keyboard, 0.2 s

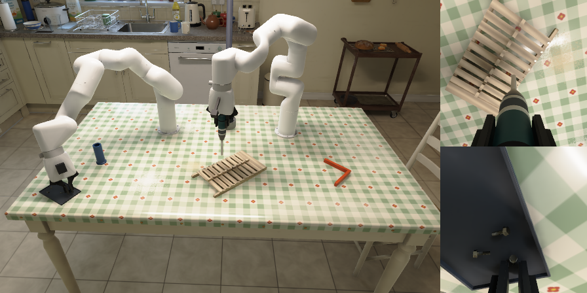R -630 859 940, 20 95 -25, 78 0 63, 9. L 11 629 1101, 1 100 0, -95 1 31, 34. Camera 891, 0 57 82, 100 -1 0

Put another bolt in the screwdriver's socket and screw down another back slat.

R> f1 L> x34
